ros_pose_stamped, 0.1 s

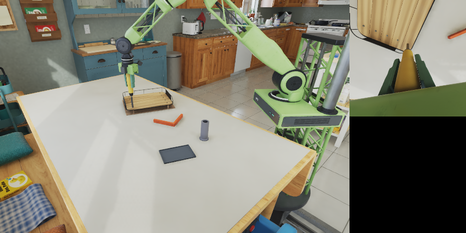R 949 -100 172, 0 -1 -100, -81 59 -1, 34. Base. Camera 730 1107 600, -3 -88 -47, -100 4 -1
pose: {position: {x: 0.9487, y: -0.0997, z: 0.1723}, orientation: {x: 0.451, y: -0.892, z: 0.006, w: 0.005}}
gripper: {position: 0.0344}
base: {forward: 0.0000, left: 0.0000, turn_left: 0.000}

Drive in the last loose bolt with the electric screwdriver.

pose: {position: {x: 0.9487, y: -0.0997, z: 0.1654}, orientation: {x: 0.451, y: -0.893, z: 0.006, w: 0.003}}
gripper: {position: 0.0004}
